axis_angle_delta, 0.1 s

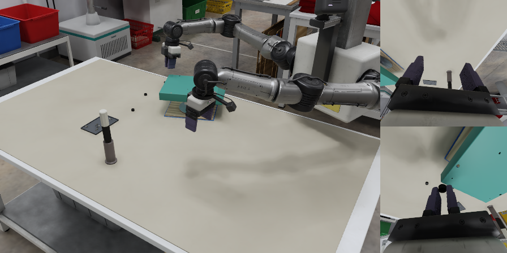R 381 -655 180, 14 1 -99, 6 100 2, 15. L 671 -53 259, 3 -13 -99, 96 29 0, 80. Base. Camera 1321 771 899, -50 -68 -53, -80 60 -1

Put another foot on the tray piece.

right position: 0.9 2.1 -0.1; rotation: -0.27 -0.04 0.96 4.2; gripper: 1.5
left position: 0.0 0.0 0.0
